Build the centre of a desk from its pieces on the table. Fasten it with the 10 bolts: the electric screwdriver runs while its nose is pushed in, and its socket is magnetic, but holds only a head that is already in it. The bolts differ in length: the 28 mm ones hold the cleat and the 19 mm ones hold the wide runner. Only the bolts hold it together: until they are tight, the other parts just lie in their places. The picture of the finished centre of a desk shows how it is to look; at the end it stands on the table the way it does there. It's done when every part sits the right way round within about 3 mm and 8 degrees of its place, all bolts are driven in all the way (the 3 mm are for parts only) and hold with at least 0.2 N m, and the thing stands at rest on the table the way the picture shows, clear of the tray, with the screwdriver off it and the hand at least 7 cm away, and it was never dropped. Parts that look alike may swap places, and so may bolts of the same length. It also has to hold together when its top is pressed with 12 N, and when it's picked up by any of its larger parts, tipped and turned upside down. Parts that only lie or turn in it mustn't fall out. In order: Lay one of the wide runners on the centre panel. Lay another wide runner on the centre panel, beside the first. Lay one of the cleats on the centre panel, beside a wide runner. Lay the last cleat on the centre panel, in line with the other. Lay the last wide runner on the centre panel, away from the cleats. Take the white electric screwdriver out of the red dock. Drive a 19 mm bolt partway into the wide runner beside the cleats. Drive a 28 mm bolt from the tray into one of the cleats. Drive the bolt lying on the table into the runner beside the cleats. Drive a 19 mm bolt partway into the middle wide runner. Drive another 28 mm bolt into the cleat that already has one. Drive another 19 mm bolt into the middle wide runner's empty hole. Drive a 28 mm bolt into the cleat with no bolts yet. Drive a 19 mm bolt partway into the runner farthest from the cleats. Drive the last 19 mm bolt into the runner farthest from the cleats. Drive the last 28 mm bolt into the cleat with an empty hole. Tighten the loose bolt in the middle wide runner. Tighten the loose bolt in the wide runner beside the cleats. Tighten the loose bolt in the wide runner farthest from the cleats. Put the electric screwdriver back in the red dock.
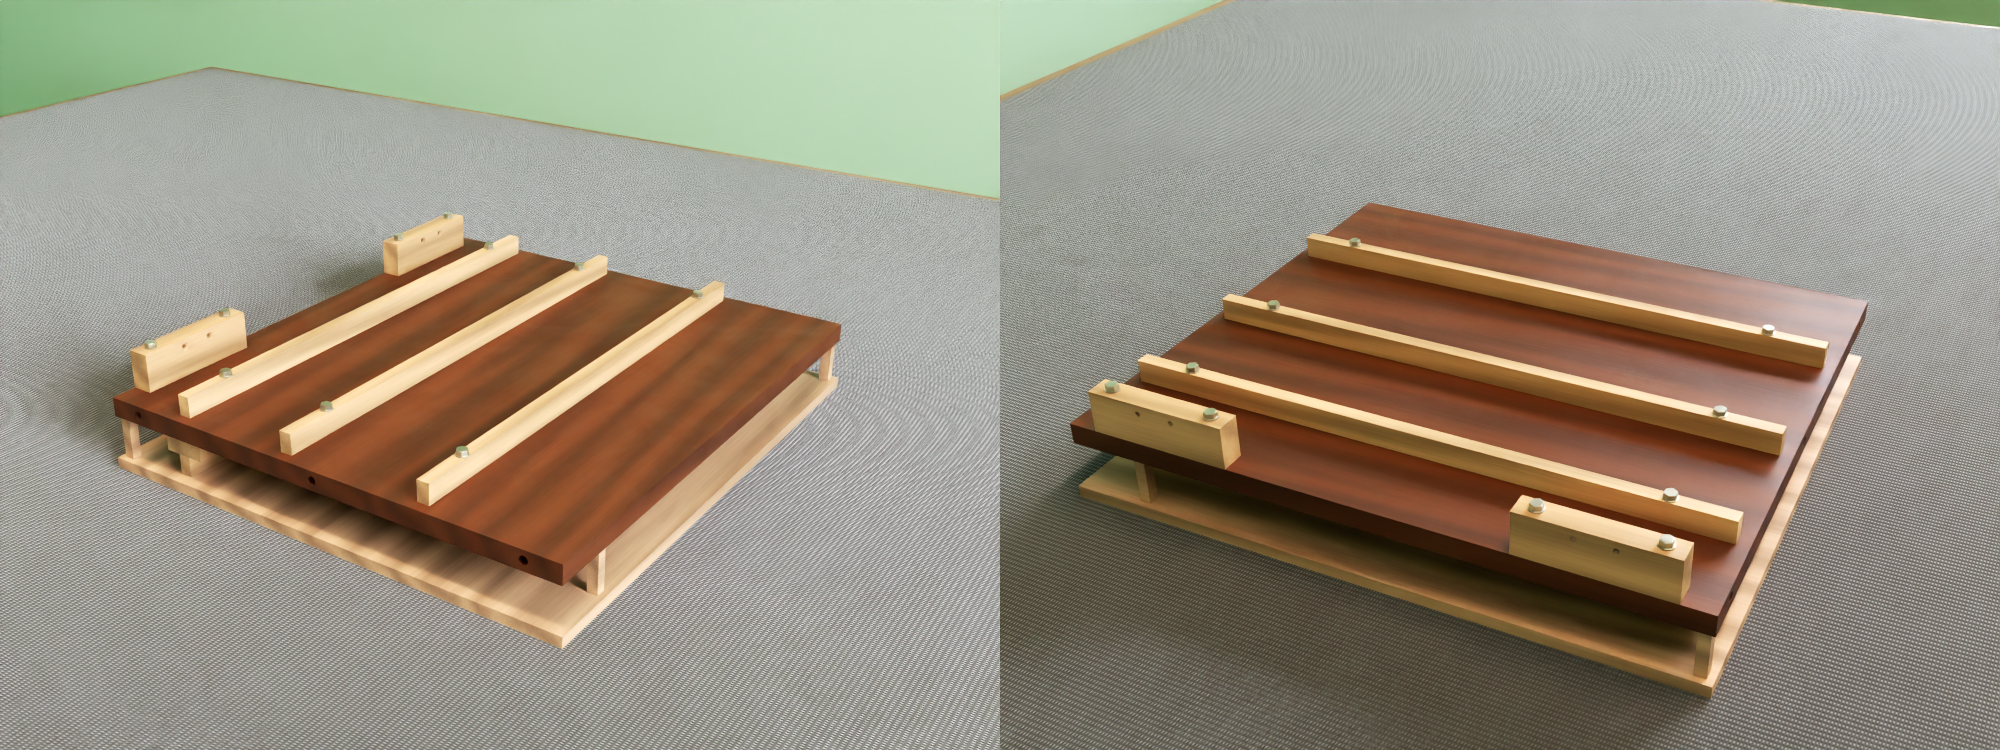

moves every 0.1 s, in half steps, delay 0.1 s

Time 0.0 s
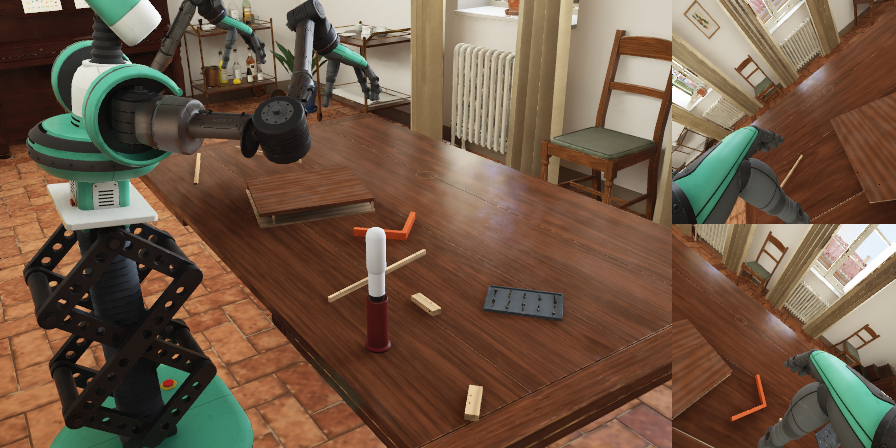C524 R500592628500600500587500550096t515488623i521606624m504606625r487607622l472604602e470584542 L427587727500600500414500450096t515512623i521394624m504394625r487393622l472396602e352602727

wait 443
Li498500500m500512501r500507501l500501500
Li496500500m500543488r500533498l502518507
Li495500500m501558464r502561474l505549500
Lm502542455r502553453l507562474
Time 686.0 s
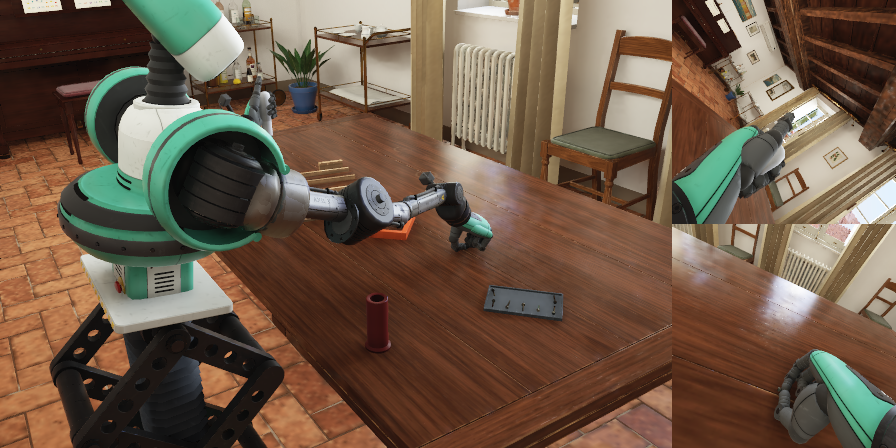C524 R565679600488597522591502541000t518540605i519553606m507545563r490543556l478542551e503612511 L454609715591475534537510408000t569406579i521464579m505470568r489472565l473466570e369587626

R501490498 L499494502
R500480500e515504482 L498478499
R498480499 L498470499
R499488497 L498464499
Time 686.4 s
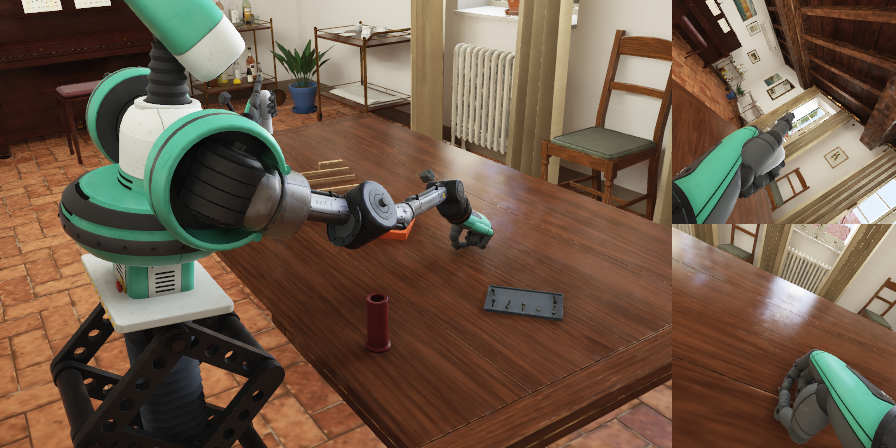C524 R565677600488597521591503541000t518540605i519553606m507545563r490543556l478542551e504614509 L454608715591475534537509408000t569406579i521464579m505470568r489472564l473466570e368585626

L499466497
hold
L501496498
hold
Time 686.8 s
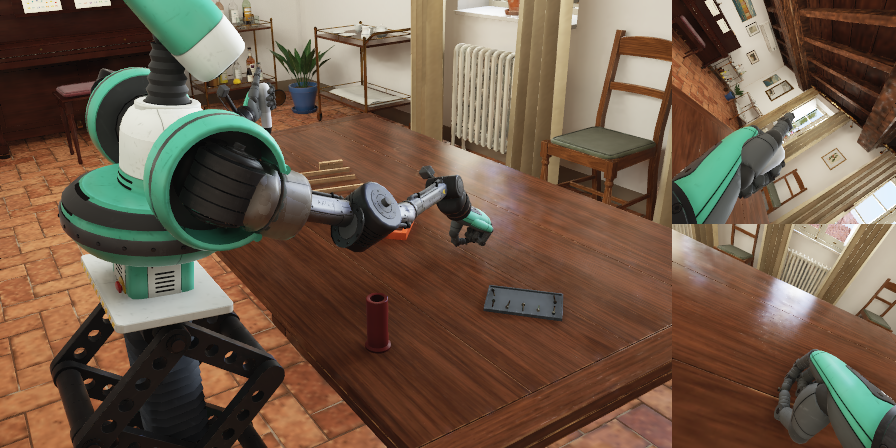C524 R565675599488597521591503541000t518541605i519553606m507545563r490543556l478542551e505614507 L454603715590474534537509408000t569406579i521464579m505470568r489472564l473467570e367583626

hold
hold
hold
hold
hold
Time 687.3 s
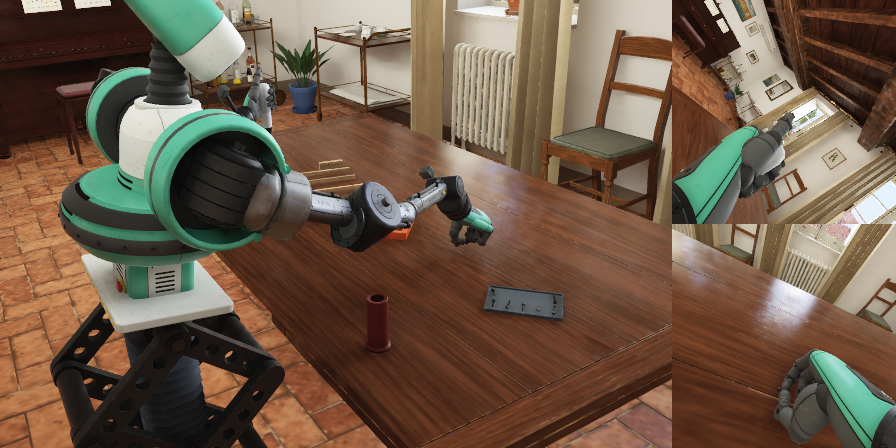C524 R565676600488597521591503541000t518541605i519553606m507545563r490543556l478542551e505614507 L454603715591474534537509408000t569406579i521464579m505470568r489472564l473467570e367583626

hold
Rt501513492
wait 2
Ri503487490
hold
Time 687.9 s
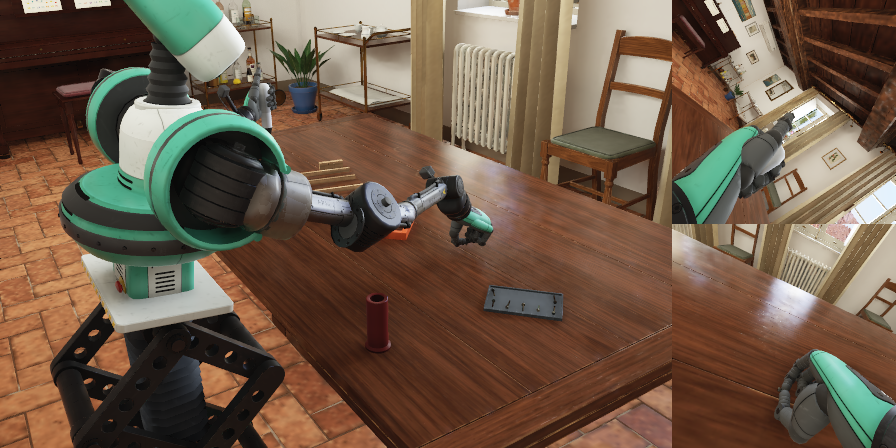C524 R565676600488597521591503541000t518541605i519553607m507545563r490543556l478542551e505614507 L454603715591474534537509408000t569406579i521464579m505470568r489472564l473467570e367583626

hold
R500496500 L504498495
R500490500502500501500 L513498488498498499500
R501482498506498500500e513504481 L525500473495498496500
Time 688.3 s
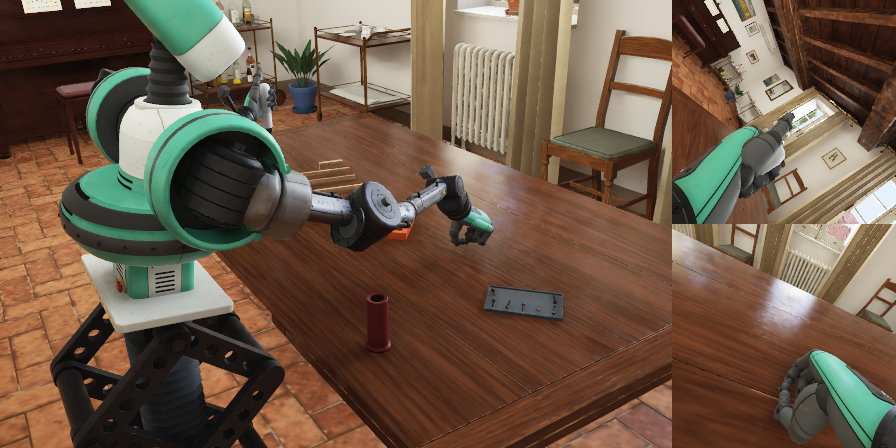C524 R565675600488597521591503541000t518541605i519553607m507545563r490543556l478542551e505614507 L455603715591474534537509408000t569406579i521464579m505470568r489472564l473467570e367583626

R502478494511496500500t502513493 L537502456492498493500
R500476494518494502500 L553502440490496492500
R501480492527492503500e519528445 L569502431489496490500
R501482492533492503500 L577500428487496489500
